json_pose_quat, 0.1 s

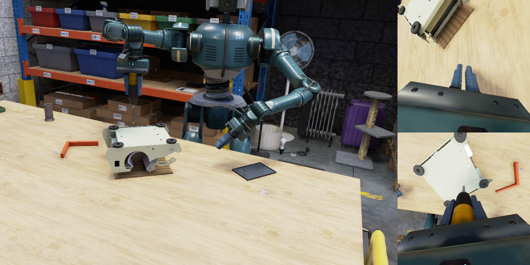R 470 -360 281, 0 0 -100, 0 -100 0, 35. L 491 -24 92, 5 -71 -70, -66 51 -56, 9. Base. Camera 1680 -133 579, -94 2 -35, 0 100 6
{"right": {"position": [0.470, -0.360, 0.281], "rotation": [0.001, -1.000, 0.002, 0.000], "gripper": 0.035}, "left": {"position": [0.491, -0.024, 0.092], "rotation": [0.116, 0.334, -0.860, 0.368], "gripper": 0.009}, "base": [0.000, 0.000, 0.000]}

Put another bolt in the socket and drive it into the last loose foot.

{"right": {"position": [0.470, -0.400, 0.275], "rotation": [-0.001, -1.000, 0.003, -0.001], "gripper": 0.000}, "left": {"position": [0.500, -0.007, 0.080], "rotation": [0.057, 0.226, -0.924, 0.303], "gripper": 0.010}}
